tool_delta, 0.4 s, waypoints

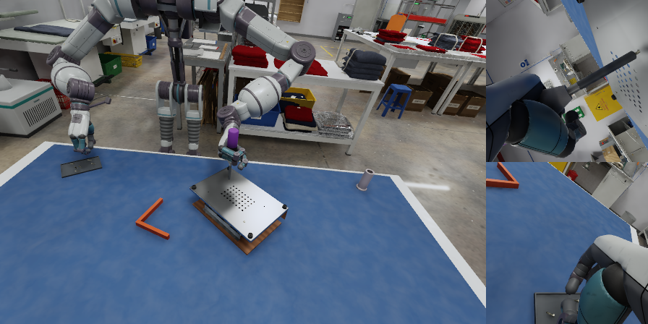R -600 625 831, 0 100 0, 6 0 -100, 0, tips 24 44 133, 27 74 135, 9 54 93. L 64 476 642, 72 8 -69, 69 1 73, 0, tips 48 -74 130, 29 -47 86, 8 -47 84. Base. Camera 1461, 6 60 80, 100 -10 0

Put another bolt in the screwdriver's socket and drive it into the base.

R500500500t500500500i500499500m500500499 L499500498500501500500t498496498i502491484m500489488 B500500500
